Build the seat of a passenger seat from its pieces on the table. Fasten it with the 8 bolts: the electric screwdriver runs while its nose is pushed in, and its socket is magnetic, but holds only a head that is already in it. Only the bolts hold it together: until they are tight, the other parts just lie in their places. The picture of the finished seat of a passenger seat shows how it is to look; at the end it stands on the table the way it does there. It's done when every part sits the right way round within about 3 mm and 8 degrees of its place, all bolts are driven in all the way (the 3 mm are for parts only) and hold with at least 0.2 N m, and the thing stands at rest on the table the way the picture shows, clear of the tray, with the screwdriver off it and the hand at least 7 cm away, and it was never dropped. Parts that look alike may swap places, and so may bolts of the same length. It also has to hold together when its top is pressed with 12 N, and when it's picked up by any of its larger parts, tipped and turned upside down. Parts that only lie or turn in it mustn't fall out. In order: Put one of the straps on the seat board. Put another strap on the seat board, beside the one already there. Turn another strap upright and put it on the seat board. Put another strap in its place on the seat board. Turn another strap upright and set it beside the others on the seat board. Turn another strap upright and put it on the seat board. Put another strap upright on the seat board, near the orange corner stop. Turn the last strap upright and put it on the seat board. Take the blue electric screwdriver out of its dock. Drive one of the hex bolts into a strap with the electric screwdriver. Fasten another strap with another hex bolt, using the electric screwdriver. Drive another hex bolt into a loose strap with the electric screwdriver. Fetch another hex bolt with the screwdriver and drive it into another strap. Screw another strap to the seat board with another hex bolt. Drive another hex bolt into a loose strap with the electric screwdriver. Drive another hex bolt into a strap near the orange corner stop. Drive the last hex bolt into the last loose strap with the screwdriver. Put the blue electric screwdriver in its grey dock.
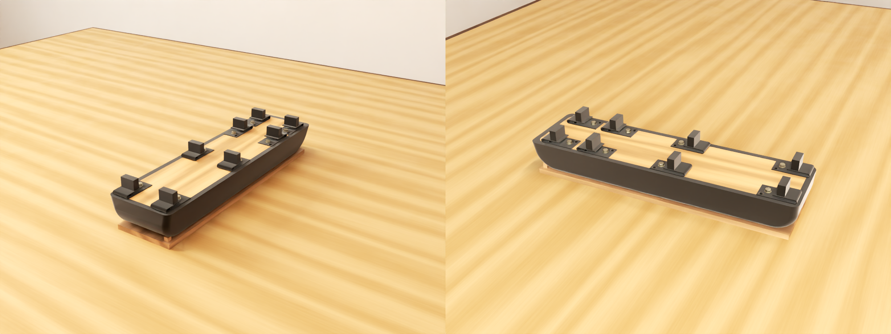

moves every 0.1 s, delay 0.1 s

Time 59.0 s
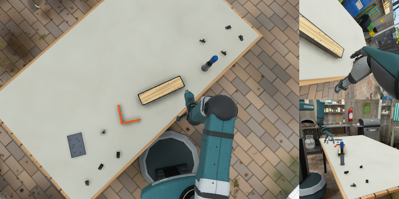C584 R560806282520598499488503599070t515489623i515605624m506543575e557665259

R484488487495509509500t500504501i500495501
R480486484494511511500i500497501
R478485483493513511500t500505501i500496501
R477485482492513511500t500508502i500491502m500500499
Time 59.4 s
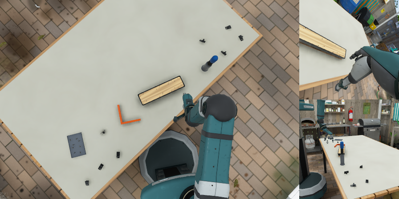C584 R553802276507599491500509600064t515492624i515601625m506543575e554659259

R476485481492514511500t500517503i500482503m500500497
R475485480492514510500t501529502i501471501
R474484480491514510500t501531500i502470499m500500497
R473483479490514509500t501529497i502472496m500500497
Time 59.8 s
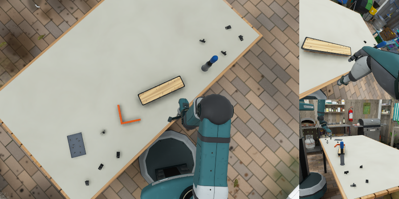C584 R543795267488597480518521596039t516509627i515582628m506543572e548650257

R473483478490514508500t501524492i502478492
R472483478490514507500t500507496i500495496m500500499
R471483477489515506500t500497499i499505500m500500502
R470485476488515505500t498477503i497525504m500501503
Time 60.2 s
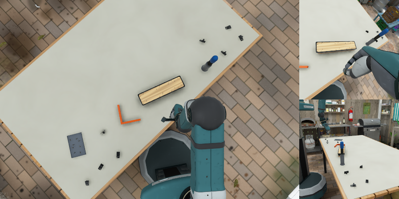C584 R531787258471591471534538586000t517540622i518553621m506543569e539641254

R469486476488514504500t499485502i498515503m500501503
R466485475488514502500t499480501i499519501m500500502
R464484474487515500500t500496500i500502500m500500502
R463484473487514498500t500495500i500505500
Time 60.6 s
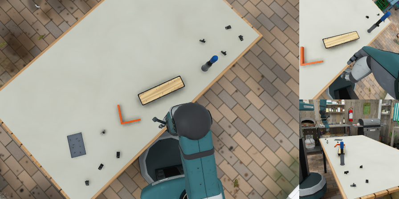C584 R517781247459584464549554569023t515520624i515574625m506544573e526633249

R462484472488514496500t500502500i500498500m500500501
R461483470488513494500
R461481469489512491500t500505500i500495500
R460482469491512489500t501511499i501491499m500500499
